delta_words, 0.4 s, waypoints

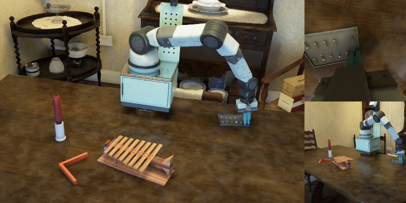R 512 1053 1596, 15 99 1, 99 -15 5, 6. Camera 1072, 2 51 86, 100 -4 0

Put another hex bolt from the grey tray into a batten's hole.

R left 55 up 57 near 41 tipnear 1 cw 2 close 6
